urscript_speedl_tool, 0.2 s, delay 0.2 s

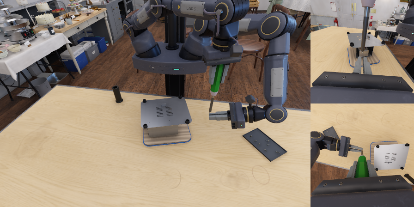R 192 336 487, 0 100 -1, -99 0 -10, 27. L 204 526 486, -93 26 25, 25 0 97, 5. Camera 657, -6 66 75, 100 8 0

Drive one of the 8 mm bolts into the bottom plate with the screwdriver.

speedl(in_tool([0.000, 0.000, 0.000, 0.00, 0.00, 0.00]), a=5) # right
rq_move(255) # right
speedl(in_tool([0.000, 0.000, 0.000, 0.00, 0.00, 0.00]), a=5) # left
rq_move(237) # left
